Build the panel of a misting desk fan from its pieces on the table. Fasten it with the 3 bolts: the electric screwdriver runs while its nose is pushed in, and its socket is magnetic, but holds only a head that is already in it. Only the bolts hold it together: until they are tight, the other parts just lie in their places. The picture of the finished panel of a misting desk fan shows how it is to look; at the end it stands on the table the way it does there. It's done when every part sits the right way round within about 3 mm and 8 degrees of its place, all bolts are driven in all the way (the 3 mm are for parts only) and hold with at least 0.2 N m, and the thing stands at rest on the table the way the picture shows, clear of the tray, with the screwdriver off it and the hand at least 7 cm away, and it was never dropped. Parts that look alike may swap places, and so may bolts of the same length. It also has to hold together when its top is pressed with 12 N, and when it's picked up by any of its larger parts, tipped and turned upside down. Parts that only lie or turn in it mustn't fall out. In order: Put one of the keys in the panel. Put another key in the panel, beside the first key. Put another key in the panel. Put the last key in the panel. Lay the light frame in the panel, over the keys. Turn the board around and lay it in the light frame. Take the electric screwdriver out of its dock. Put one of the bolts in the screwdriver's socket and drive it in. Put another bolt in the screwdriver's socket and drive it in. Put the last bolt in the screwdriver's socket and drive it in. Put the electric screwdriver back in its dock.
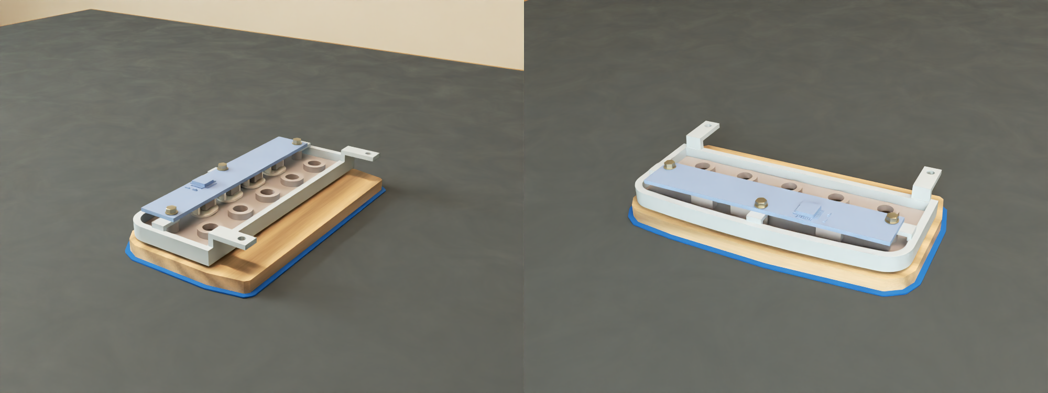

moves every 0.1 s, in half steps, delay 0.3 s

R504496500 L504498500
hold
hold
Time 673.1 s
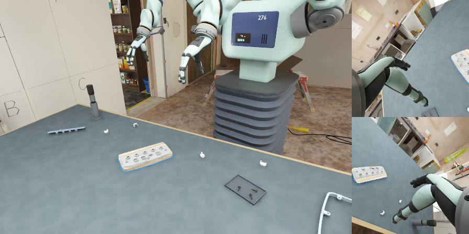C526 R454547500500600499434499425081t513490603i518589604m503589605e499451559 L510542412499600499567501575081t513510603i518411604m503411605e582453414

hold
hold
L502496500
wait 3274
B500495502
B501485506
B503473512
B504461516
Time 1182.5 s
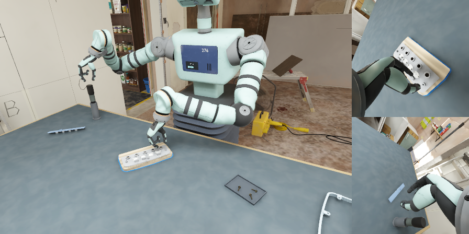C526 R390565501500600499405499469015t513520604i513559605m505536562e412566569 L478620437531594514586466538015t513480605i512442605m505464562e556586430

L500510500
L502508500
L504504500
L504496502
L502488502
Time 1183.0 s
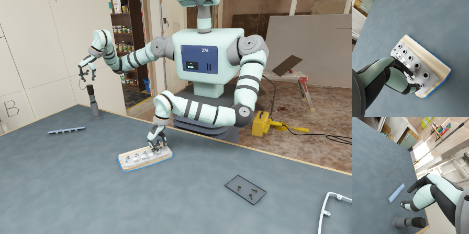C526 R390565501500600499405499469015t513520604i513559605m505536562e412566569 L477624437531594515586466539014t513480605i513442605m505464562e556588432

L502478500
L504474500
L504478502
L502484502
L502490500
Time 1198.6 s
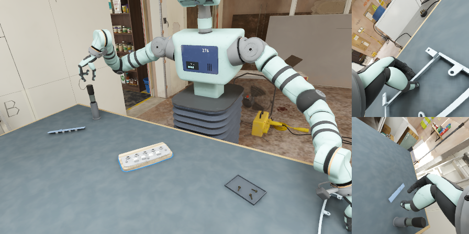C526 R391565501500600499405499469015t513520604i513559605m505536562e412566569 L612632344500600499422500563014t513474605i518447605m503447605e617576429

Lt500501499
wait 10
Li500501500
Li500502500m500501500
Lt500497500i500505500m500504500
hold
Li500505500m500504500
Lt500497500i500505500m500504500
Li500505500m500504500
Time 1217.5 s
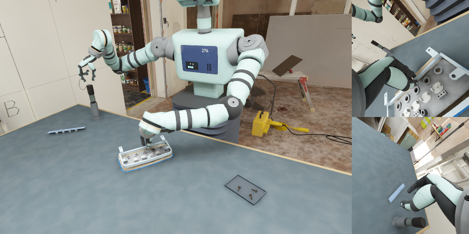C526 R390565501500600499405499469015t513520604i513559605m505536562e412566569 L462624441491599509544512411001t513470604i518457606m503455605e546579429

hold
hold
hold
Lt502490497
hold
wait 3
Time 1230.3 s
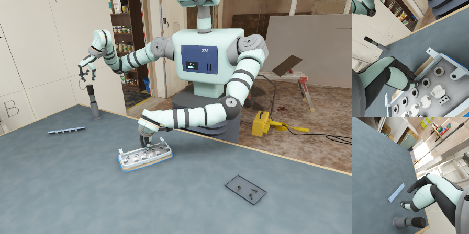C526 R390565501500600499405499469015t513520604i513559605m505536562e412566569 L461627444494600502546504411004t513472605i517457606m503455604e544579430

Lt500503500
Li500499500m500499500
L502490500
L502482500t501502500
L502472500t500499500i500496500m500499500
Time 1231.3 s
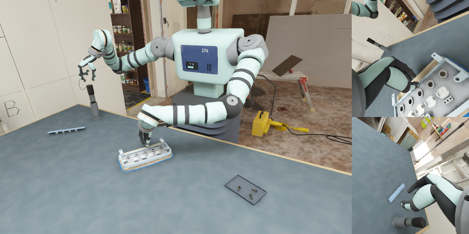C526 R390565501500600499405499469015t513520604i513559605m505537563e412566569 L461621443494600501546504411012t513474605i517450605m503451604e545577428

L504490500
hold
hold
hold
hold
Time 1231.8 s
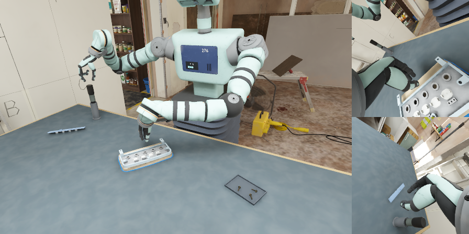C526 R390565501500600499405499469015t513520604i513559605m505537563e412566569 L461617444494600502546504411011t513472605i517449605m503449605e545575427

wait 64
B500499500
B500493500
B500483500
B500472500
L493498505498500498500 B500461500
B500452499
B500445499
B500439500
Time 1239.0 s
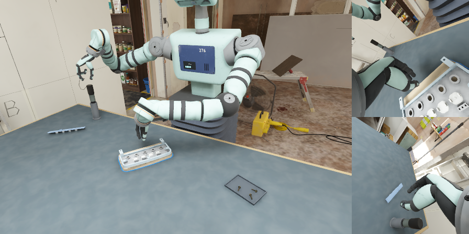C526 R386564504499600499405499469015t513520604i513559605m505537563e406566573 L456617447493600502546505411011t513472605i517449605m503449605e539575430

L502496502 B500437500
B500436499
B500437499
B500440500
B500445500
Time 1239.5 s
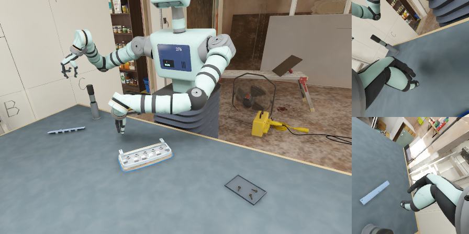C526 R358565522500600499405499469015t513520604i513559605m505537563e379566589 L428617464494600501546504411011t513472605i517449605m503449605e512574447

B499452499
B499461499
B500471500
B500482500
hold
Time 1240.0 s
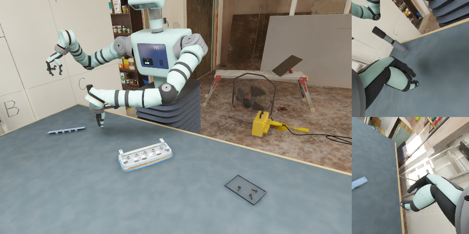C526 R330566539500600499405500469015t513520604i513559605m505537563e353566606 L401617481495600501546503411011t513472605i517449605m503449605e485574463

hold
hold
hold
hold
hold
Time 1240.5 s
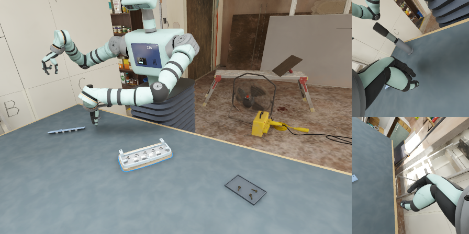C526 R324565543500600499405499469015t513520604i513559605m505537563e345565611 L394617485494600501546504411011t513472605i517449605m503449605e478575468

hold
hold
hold
hold
hold
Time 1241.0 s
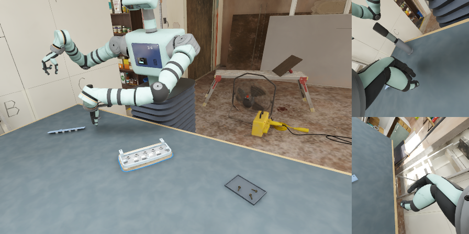C526 R323565543500600499405500469015t513520604i513559605m505537563e346566611 L394617485495600501546503411011t513472605i517449605m503449605e478574468

hold
hold
hold
hold
hold
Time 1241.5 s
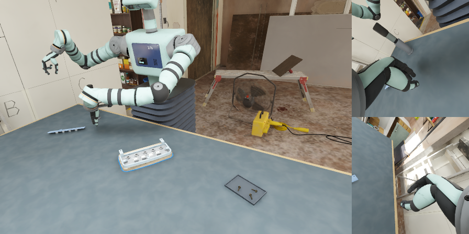C526 R324565543500600499405499469015t513520604i513559605m505537563e346566611 L394617485494600501546504411011t513472605i517449605m503449605e478574468

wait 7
Ri500501500
Rt500495501i500507502m500500507
Rt500484502i501517502m499508525
Rt500475500i504523500m499532539
Rt500475498i505522498m499550534
Rt500483497i504515497m500539518
Rm500524503
Rm500511499
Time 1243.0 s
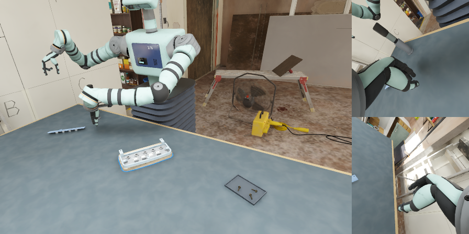C526 R324565543500600499405499469040t513506606i514574607m504544588e346566611 L394617485494600501546504411011t513472605i517449605m503449605e478574468

hold
hold
hold
Lt500499499i500501500
Lt501494495i499503500m501504497
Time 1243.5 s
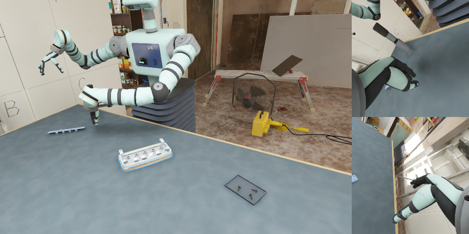C526 R324565543500600499405499469081t513490603i518589604m504588605e346566611 L394617485494600501546504411011t513472605i517449605m503449605e478574468

Lt503488483i498506500m501515481
Lt504487469i498508500m502514468
Lt503495468i498506499m501508467
Lt501502480i499505499
Lt500503492m500500490
Lt500503497i500503499m500501495
Lt500502499i500501500m500500496
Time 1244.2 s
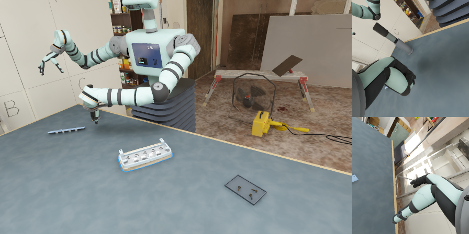C526 R324565543500600499405499469081t513489603i518589604m504589605e346566611 L394617485494600501546504411000t517458578i515454606m505464575e478574468

Lt500501498i500501500
Lt500501499m500499498
hold
hold
hold
hold
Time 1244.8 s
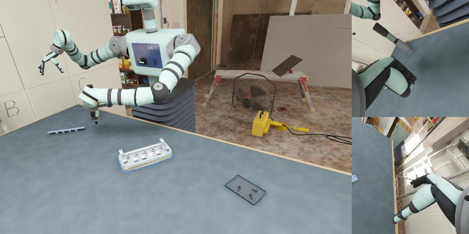C526 R324565543500600499405499469081t513489603i518589604m504589605e346566611 L394617485494600501546504411000t517463568i515459605m505463563e478574468

hold
Rt500501500i500499500m500499500
R504500498500498500500t500503501i500498501m500498500 L498498504504498502500
R506504497500494500500t500511503i500492502m500494500 L489500509508494505500
R509512489502488502500t500519504i499487503m500491501e507524489 L472504517515486512500
R514522481502482502500t501527503i499482503m500489501e512534485 L453508529524478517500
R517530476502476502500t501527500i499483501m500490500e517548478 L440508538530470521500
R519536472502472502500t502531495i500480499m500489499e521554474 L429510541532462524500
R519536470502470502500t501515496i500490499m500493499e525552475 L427512540530462523500
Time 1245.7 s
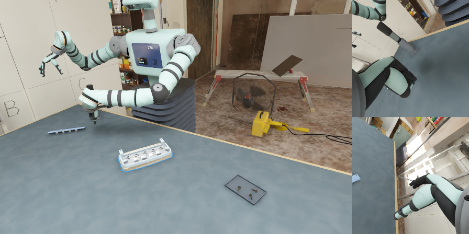C526 R324567542499600499406499465071t513499606i518582606m504584605e346569609 L391618487490599507550511414000t517463568i515460605m505463562e477577470

R519536470502470502500t499492498i501498498m500489500e527548477 L433516539524462521500
R521538470502470504500m500491500 L450520531516468516500
R524540468502468504500t499486501i501504499m500495500 L465520522511476511500
R526546463502462504500t499492500 L478516516507484507500e492508519
R531554455504458504500i500502500m500501500 L491512509504492504500
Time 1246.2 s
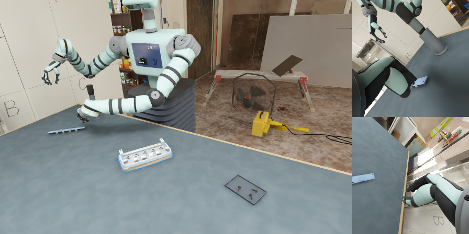C526 R329578534498600501419499441022t514529604i517560606m504569605e352582604 L371622498466590527569543441000t517463568i515460605m505463562e472587484

R534562447503452506500 L500506502
R536566446501446506500t500499500
R538568444499444506500
R539568440499442508500
R537568440499440508500
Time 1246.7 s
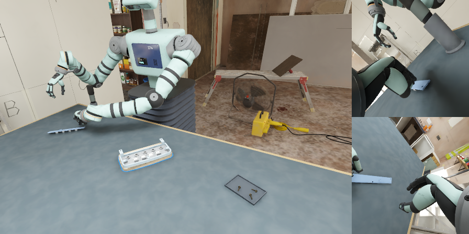C526 R336593522493600502447498415037t513515604i518564605m504564605e363596596 L365626502458586528573550453000t517463568i515460605m505463562e470589489

R535568439497440508500
R530562447497448506500e517510476
R524556460498460504500
R519542476498474504500
R511528489498486502500
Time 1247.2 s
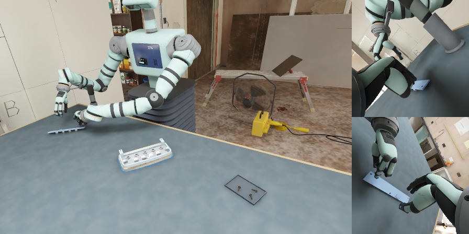C526 R345613505486599497500497400037t512514604i518564605m504564605e370602592 L365626502458587527573550453000t517463568i515460605m505463562e470589489

R504512496
hold
R502498500
hold
hold
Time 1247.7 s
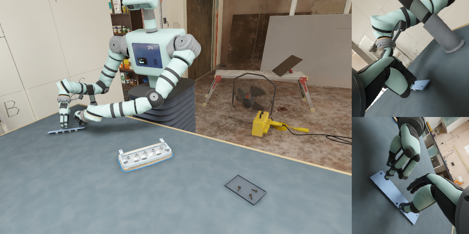C526 R349624498485599492523496403037t512514604i518564605m504564605e373604589 L365626502458586527573550453000t517463568i515460605m505463562e470589489

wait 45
L502498500
R502498500 L502502500500498500500e497494494
R502502498500498502500 L504508500
R502504498 L504514498
R502502498 L504514500e494496501
L506510499
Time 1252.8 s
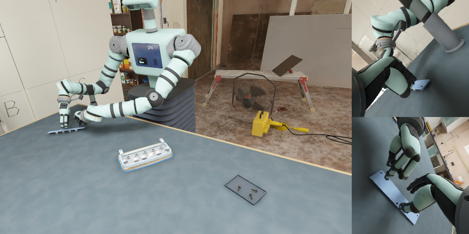C526 R349624498485599492522496403037t512514604i518564605m504564605e373604589 L365627502458587527573550453000t517463568i515460605m505463562e470589489

L507504495
L504502496e497494494
L504500498
hold
hold
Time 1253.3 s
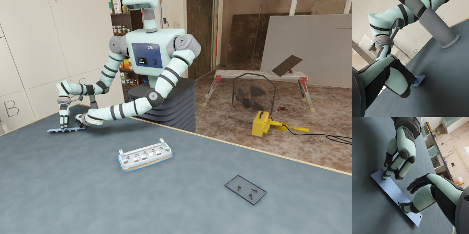C526 R349625498485599492523496403037t512514604i518564605m504564605e373604588 L365631501458587527573550454000t517463568i515460605m505463562e470589489

hold
hold
hold
hold
hold
Li499500500
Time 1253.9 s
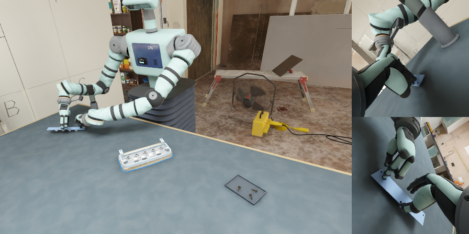C526 R349625498485599492523496403037t512514604i518564605m504564605e373604588 L366631501458586527573550454000t517463568i515460605m505463562e470588487

hold
hold
Li500501500
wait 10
Li500502499
hold
hold
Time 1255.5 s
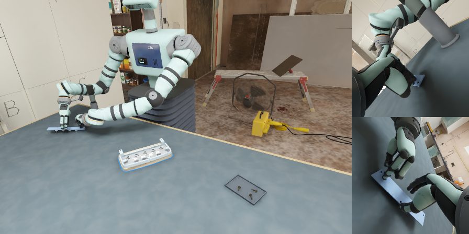C526 R349625498485599492523496403037t512514604i518564605m504564605e373604588 L366631501458586527573550454000t517463568i514459605m505463562e470588487

Li499500500
hold
hold
Li500502499
Li500503499
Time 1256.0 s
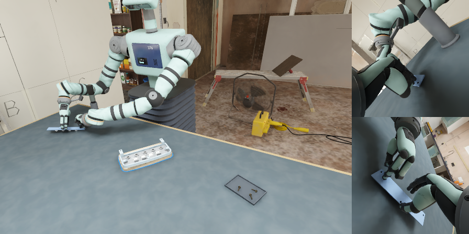C526 R349625498485599492523496403037t512514604i518564605m504564605e373604588 L366631501458586527573550454000t517463568i514459605m505463562e470588487

hold
Li500503499
hold
hold
hold
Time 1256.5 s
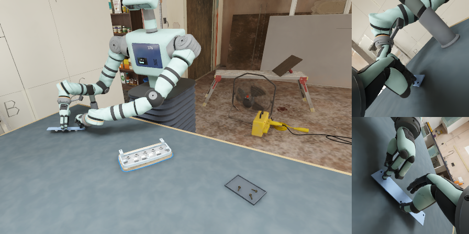C526 R349625498485599492523496403037t512514604i518564605m504564605e373604588 L366631501458586527573550454000t517463568i514460605m505463562e470588487

hold
R502498502
R500502502496500498500
R500506502494500495500
R500510504492500495500
R500510504492500495500
R500508502492500495500
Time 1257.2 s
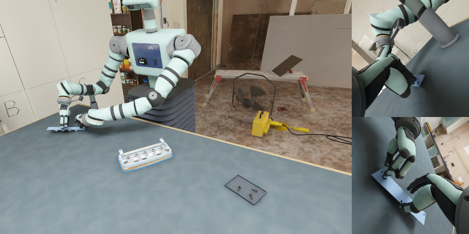C526 R349626498485599491523495403037t512514604i518564605m504564605e374604589 L366631501458586527573550454000t517463568i514460605m505463562e470588487

Li500501499
hold
hold
Li499499501
Li499498501
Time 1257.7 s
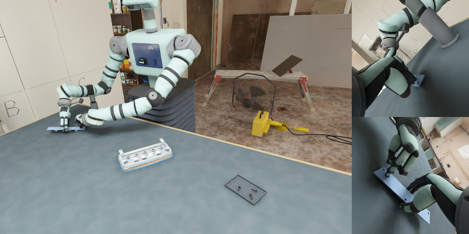C526 R348629498490598485523488403037t512514604i518564605m504564605e376605591 L366631501458586527573550454000t517463568i514460604m505463562e470588487

Li500503499
Li500502499
hold
hold
Li499500500
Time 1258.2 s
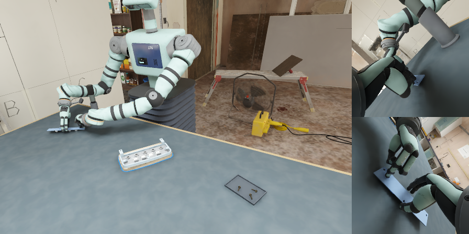C526 R348629498490598485523488403037t512514604i518564605m504564605e376605591 L366631501458586527573550454000t517463568i514458605m505463562e470588487

Li500504498
Li500500499
Li500501499
Li501505498
Li501507498
